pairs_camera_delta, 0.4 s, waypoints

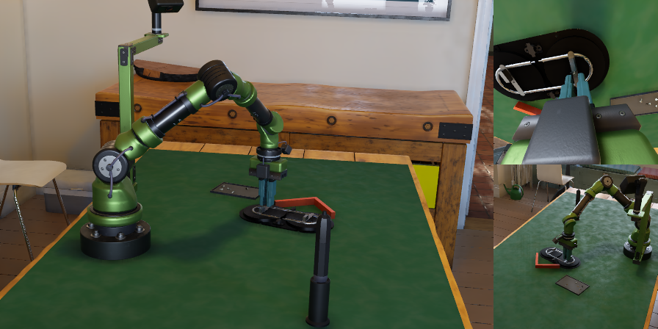R 56 101 1939, -3 96 28, -90 -15 40, 11. Camera 1449, 3 -96 -29

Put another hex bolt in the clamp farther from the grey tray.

position x=-26 y=-31 z=+33 rotation rx=+4.7 ry=-12.4 rz=-0.9 grip=+4
